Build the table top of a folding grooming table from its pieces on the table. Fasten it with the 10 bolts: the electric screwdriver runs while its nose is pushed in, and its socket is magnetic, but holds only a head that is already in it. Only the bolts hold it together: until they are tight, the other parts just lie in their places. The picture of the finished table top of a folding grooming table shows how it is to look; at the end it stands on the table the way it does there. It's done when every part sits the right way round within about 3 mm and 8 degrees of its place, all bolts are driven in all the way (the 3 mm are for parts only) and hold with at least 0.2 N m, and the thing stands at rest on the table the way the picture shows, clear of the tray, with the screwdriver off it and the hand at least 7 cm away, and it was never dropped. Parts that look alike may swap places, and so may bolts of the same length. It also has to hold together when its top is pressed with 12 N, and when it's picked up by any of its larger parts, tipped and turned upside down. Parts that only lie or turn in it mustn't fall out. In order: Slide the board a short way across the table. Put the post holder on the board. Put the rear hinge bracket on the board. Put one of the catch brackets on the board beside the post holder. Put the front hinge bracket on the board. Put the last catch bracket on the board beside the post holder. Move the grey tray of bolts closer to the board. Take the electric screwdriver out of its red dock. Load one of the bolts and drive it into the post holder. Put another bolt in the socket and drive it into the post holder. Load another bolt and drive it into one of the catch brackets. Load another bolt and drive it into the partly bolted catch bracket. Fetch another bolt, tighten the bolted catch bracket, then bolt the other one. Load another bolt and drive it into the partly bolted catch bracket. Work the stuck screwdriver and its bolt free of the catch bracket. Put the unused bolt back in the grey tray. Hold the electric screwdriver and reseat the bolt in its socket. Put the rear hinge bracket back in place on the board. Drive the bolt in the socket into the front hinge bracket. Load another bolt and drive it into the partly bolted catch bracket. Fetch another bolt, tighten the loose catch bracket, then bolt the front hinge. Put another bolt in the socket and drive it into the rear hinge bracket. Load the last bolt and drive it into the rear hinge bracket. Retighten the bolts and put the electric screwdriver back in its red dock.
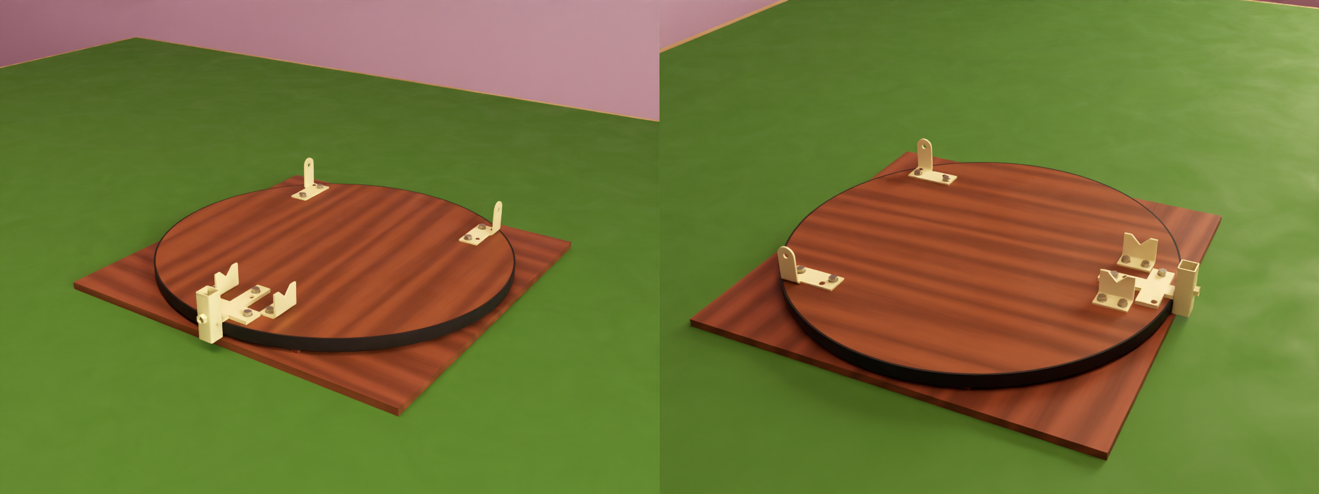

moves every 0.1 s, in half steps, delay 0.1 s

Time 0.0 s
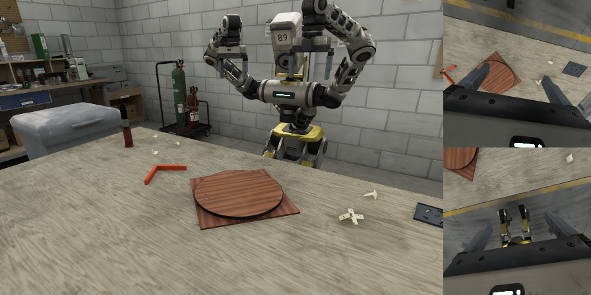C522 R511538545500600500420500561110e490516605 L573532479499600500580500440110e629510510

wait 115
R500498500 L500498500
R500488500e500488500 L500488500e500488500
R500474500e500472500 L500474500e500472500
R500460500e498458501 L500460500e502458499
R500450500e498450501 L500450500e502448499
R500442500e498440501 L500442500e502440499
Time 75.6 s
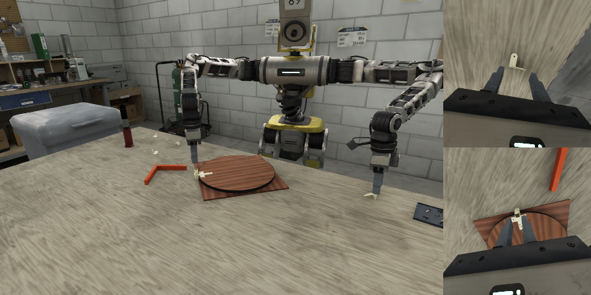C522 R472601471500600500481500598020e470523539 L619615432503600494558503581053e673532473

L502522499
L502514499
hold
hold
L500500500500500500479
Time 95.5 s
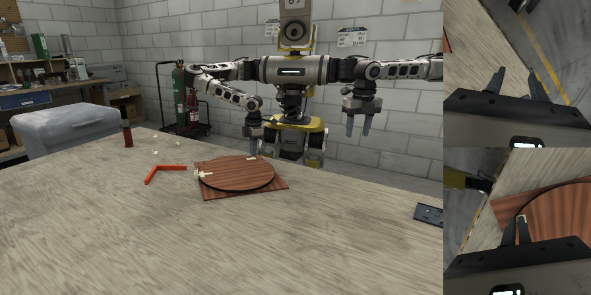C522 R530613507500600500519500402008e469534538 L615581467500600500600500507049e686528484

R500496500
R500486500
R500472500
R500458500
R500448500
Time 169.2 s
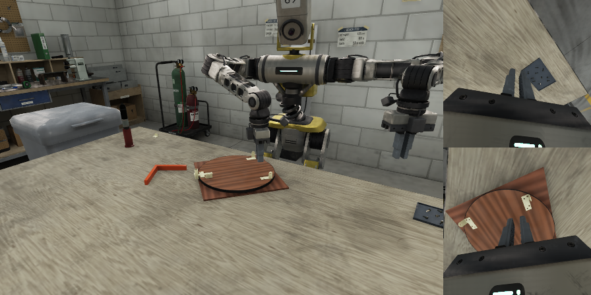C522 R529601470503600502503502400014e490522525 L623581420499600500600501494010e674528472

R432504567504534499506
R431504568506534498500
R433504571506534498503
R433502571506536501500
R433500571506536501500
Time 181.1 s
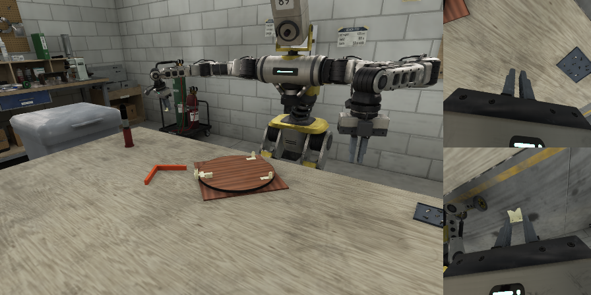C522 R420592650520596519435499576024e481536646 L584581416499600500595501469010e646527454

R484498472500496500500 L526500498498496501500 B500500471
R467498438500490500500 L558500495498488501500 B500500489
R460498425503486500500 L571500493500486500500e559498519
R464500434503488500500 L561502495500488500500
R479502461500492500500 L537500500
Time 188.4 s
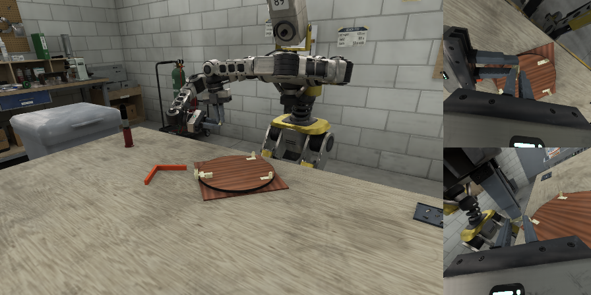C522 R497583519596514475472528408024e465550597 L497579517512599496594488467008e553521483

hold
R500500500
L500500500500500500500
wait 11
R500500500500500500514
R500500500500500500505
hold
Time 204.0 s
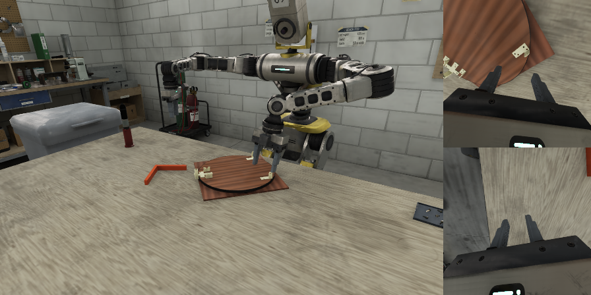C522 R441581559500600500467500406035e468525626 L535603453482598497577512437063e612532447

L591506458505466496500
L591504458506468495509
L590502457508468497500
L590502457506466498509
L591504458505464496500
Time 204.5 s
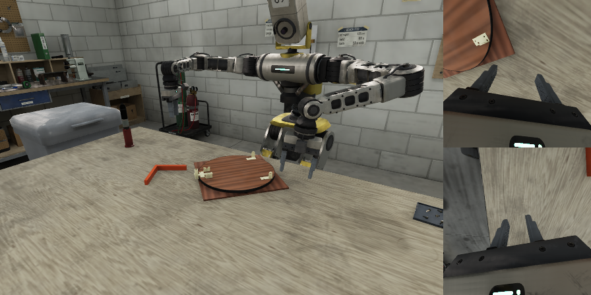C522 R441581559500600500467500406035e468525626 L559604442486599497592513464090e635532449

L591506461505466496509
L589506460505466496500
L588504458505466496507
L587504459505466496500
L587502459504466495504
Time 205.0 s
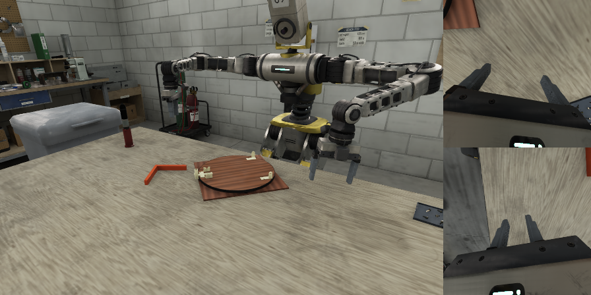C522 R441581559500600500467500406035e468525626 L583605431489599498599511496105e653532456

L588502458504466495500
L590502457503466498500
L589504455503466498500
L589504455502466496500e527508523
Re501498502 L589506455504466495500
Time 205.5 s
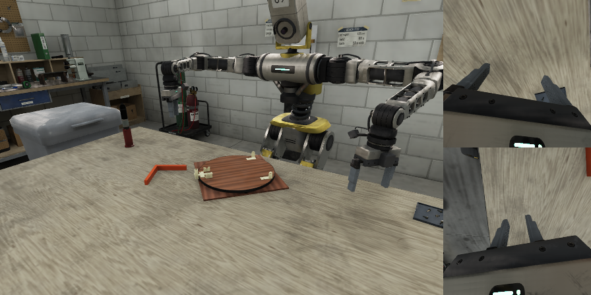C522 R441581559500600500467500406035e468525626 L607606419493600498596508528109e664532464

L590504457502464496500e517506517
L591502458502464496500
L591500458502466496500
L590500457502466496500
L587504459501468494500
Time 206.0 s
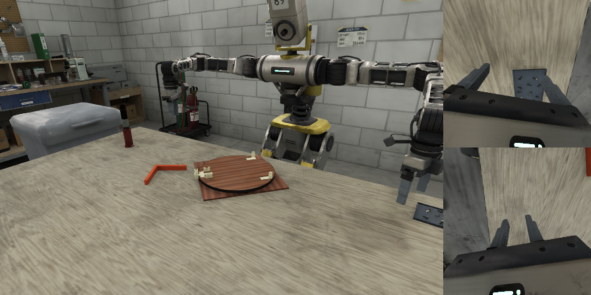C522 R441581559500600500467500406035e468525626 L631606407496600499582504557109e669533468

L579502462499470496500
L565502467500474497500
L546502479500480497500
L528502487500488497500
L512500493
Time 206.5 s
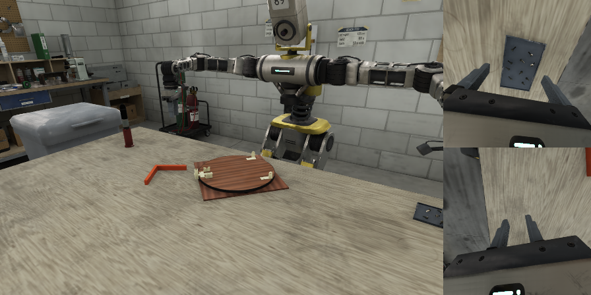C522 R441581559500600500467500406035e468525626 L648607399499600500566501575109e667533467

hold
hold
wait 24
L500502500
L503508500
L504518502
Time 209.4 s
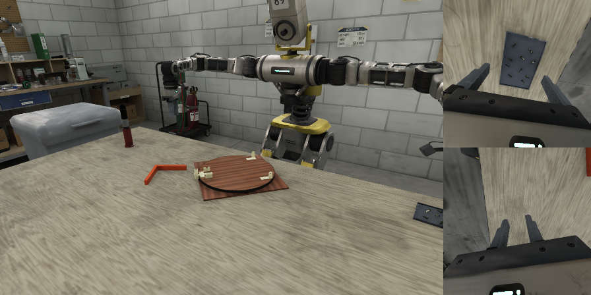C522 R441581559500600500467500406035e468525626 L649607399500600500566500575109e667533466

L505530504
L505538504
L507540502
L508538501
L506530501
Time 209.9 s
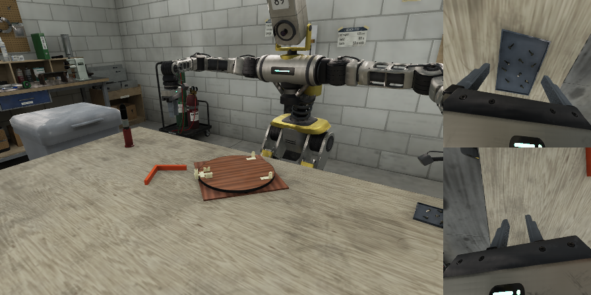C522 R441581559500600500467500406035e468525626 L651615399500600500566500575109e666534465

L501522502500498500497
L501514502
L500508500
L498504501
L498502501
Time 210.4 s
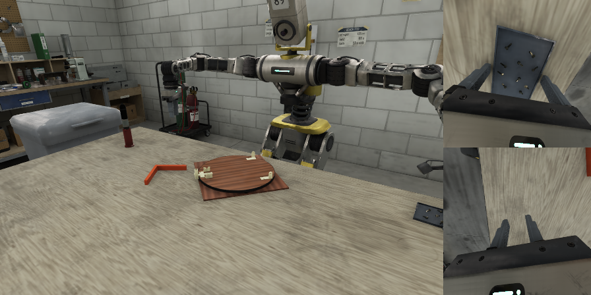C522 R441581559500600500467500406035e468525626 L652620399500600500565500576106e664535464

hold
L500500500500500500486
hold
hold
hold
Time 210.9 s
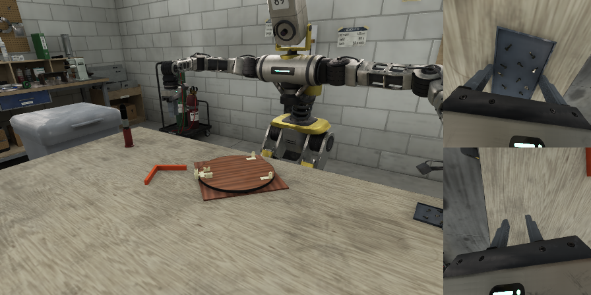C522 R441581559500600500467500406035e468525626 L651621400500600500565500576096e664535464

hold
L500500500500500500490
L500500500500500500490
L500500500500500500490
hold
L500498500
L500496500
L500492500
L500482500
L500470500
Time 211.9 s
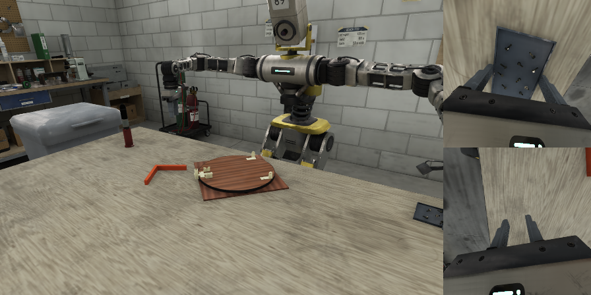C522 R441581559500600500467500406035e468526626 L651621400500600500565500576096e664535464

L500458500
L498450501
L497458500
L497472500
L498486501
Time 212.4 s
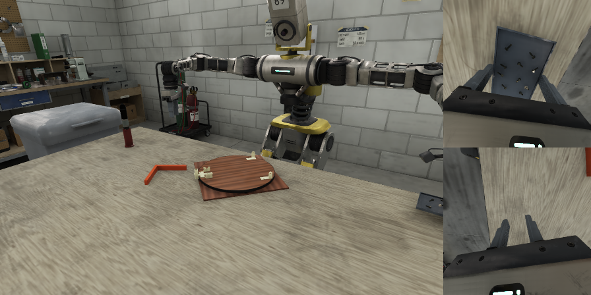C522 R441581559500600500467500406035e468525626 L651612400500600500565500576096e667534466

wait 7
L500492500
hold
hold
L495494504
L487494509
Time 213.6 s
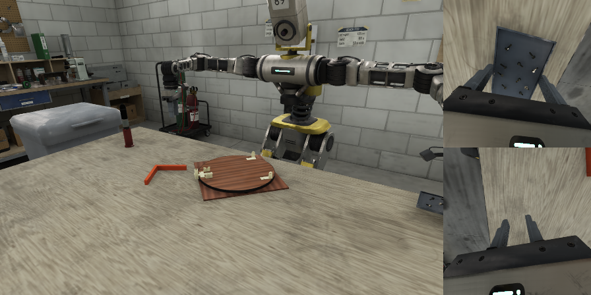C522 R441581559500600500467500406035e468525626 L651611400500600500565500576096e667533467

L474492519
L460490529
L445490537
L438492540
L435494543500498500500
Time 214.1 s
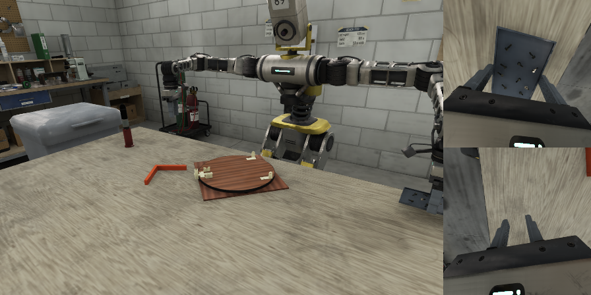C522 R441581559500600500467500406035e468525626 L641610407500600500565500576096e670533469

L436494544
L435494543
L436494544501498502500
L436494544
L436492544
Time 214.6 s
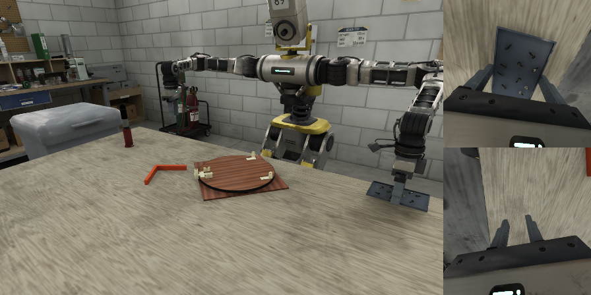C522 R441581559500600500467500406035e468525626 L624611418500600500563500578096e670532469

L436492544
L437494546500498500500
L437496546
L434496546
L434496546
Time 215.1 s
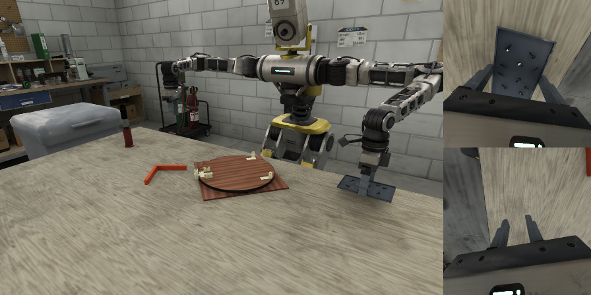C522 R441581559500600500467500406035e468525626 L607611430500600500562500578096e667533466

L437494543500498500500
L439494542
L437496543e464504474
L445502540501500502500
L458512531
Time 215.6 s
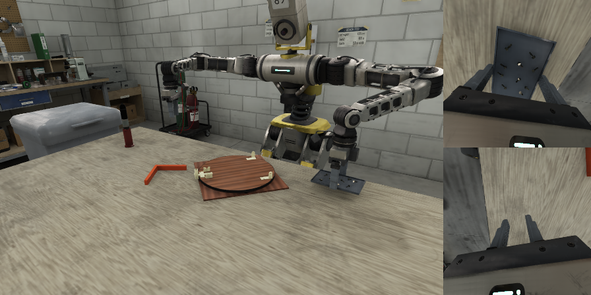C522 R441581559500600500467500406035e468525626 L590611442500600500561500579096e658536460

L475522520
L487526509e482504489
L497526502
L499518498
L500512500
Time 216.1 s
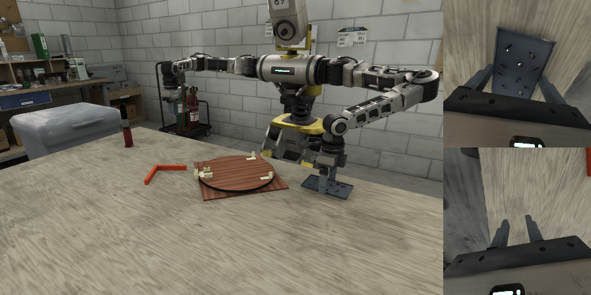C522 R441581559500600500467500406035e468525626 L585619445499600500561500579096e652538456

L500506500
L500500500498500501506
hold
L502500499500500500514
L502500499500498500511
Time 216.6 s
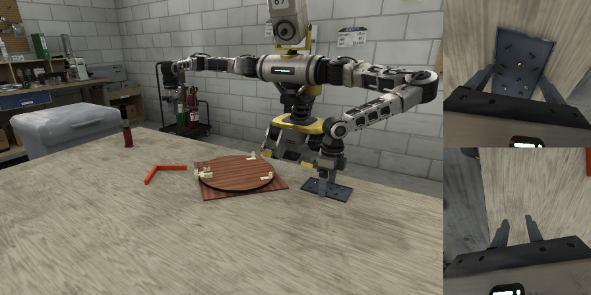C522 R441581559500600500467500406035e468525626 L585620445499600500561501579109e652538456

hold
hold
L501498502502500499503
L501494502
L500482500
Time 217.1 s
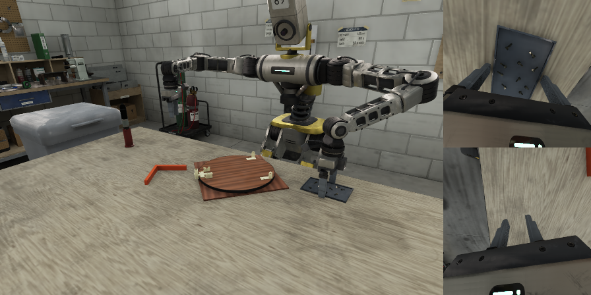C522 R441581559500600500467500406035e468525626 L585620445500600500561500580110e652538456

L500466500
L500452500
L501446502
L500450500
L500464500
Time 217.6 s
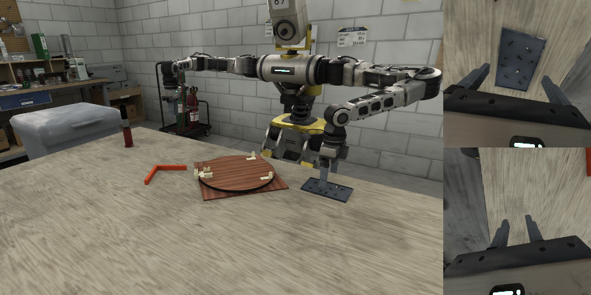C522 R441581559500600500467500406035e468525626 L586609445499600500561500579110e654536457

L500478500
hold
hold
hold
hold
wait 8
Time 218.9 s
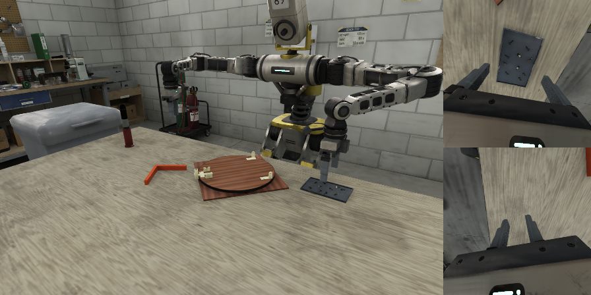C522 R441581559500600500467500406035e468525626 L586606445500600500561500579110e655535458

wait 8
R500492500 L500492500
R500478500e500480500 L500478500e500476500
R500462500e500460500 L500462500e500456500
R500450500e500446500 L500450500e500444500
R500446500e500444500 L500446500e500444500
R500444500e500444500 L500446500e500444500
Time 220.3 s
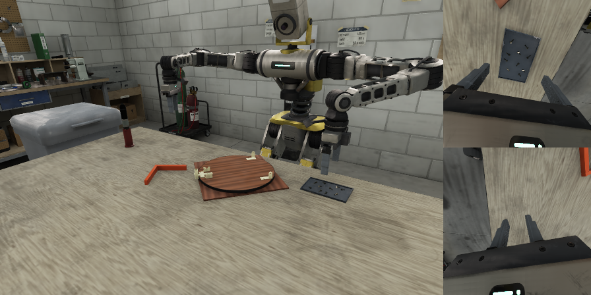C522 R441573559500600500467500406035e468518626 L586598445500600500561500579110e655528458

R500452500e498450501 L500452500e500450500
R500464500e498462501 L500464500e500462500
R500480500 L500480500
hold
R500500500
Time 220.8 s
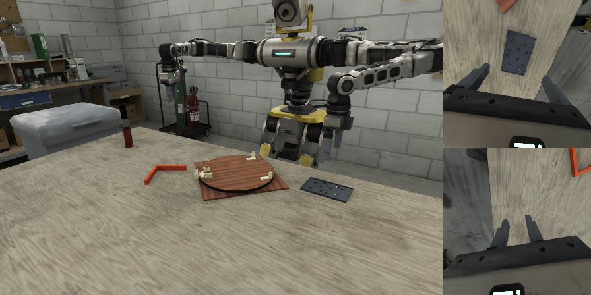C522 R441562559500600500467500406035e468507626 L586587445499600500561500579110e655516457

hold
hold
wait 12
B500500501
R499500496500498500500 L503500500 B500500505
R502500489 L510500500 B500500511
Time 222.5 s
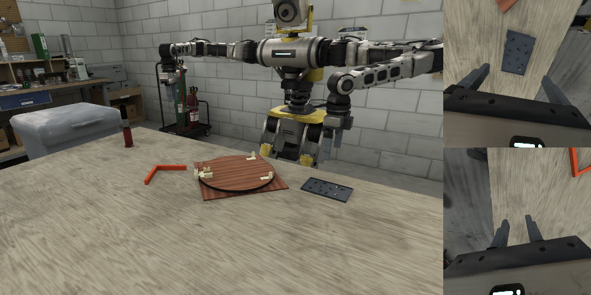C522 R441562559500600500467500406035e468507625 L586587445500600500561500580110e655517458

R502500479500496500500 L517500500500496500500 B500500518
R503500473500494500500 L523500501500494500500 B500500524
R503500470500494500500 L526500501500494500500 B500500531
R506500471498494501500 L527500503500494500500 B500500537
R506500471498494501500 L527500503500494500500 B500500543
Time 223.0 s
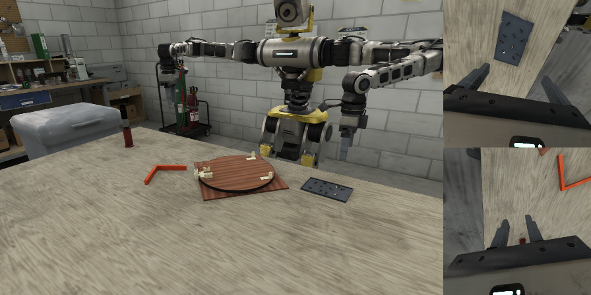C522 R443562543500600500478500402035e463507612 L599587446500600500552500586110e667516466

R507500472500494500500 L522500503500494500500 B500500548
R507500472500494500500 L521500505500496500500 B500500554
R510500476 L522500506500496500500 B500500559
R511498477500496500500 L522500506500494500500 B500500564
R510498480500496500500 L520500507 B500500568
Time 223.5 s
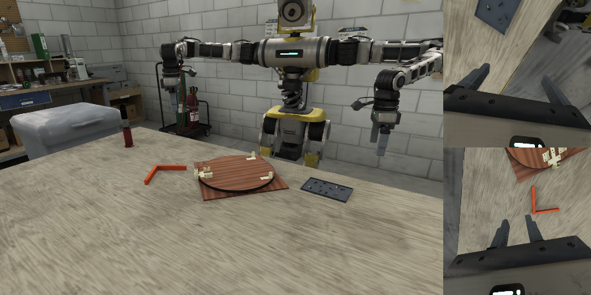C522 R453562509500600500502500400035e458506582 L628587453499600500530500595110e689516488

R510500480500496500500 L518500507500496500500 B500500572
R510502483500496500500 L516500508500496500500 B500500575
R509500486500496500500 L513500508500496500500 B500500578
R509500489498496501500 L510500507 B500500581
R510500490498496501500 L509500509500498500500 B500500583
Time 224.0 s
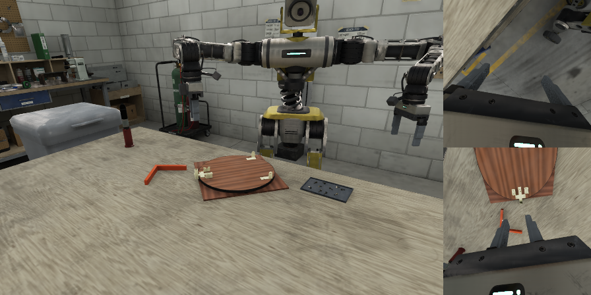C522 R478562472500600500532500405035e461506542 L662587471499600500499500600110e709515524

R510500493 L508500507500498500500 B500500585
R508498494500498500500 L506500505 B500500586
R506498495 L504500505500498500500 B500500586
B500500586
B500500586
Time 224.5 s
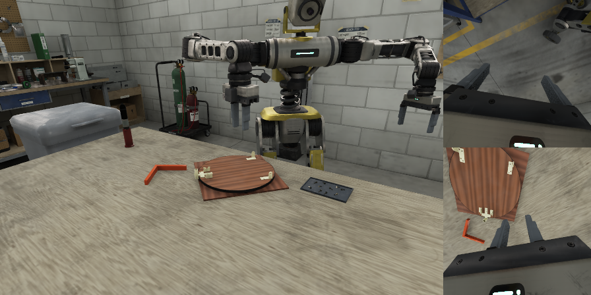C522 R517562441500600500562500422035e477505502 L690587502499600499466501594110e716515568

B500500585
R498500501 L499500498 B500500583
R494500502 L499500496 B500500581
R491500501500502500500 L498500494502502499500 B500500578
R488500501 L499500491 B500500575
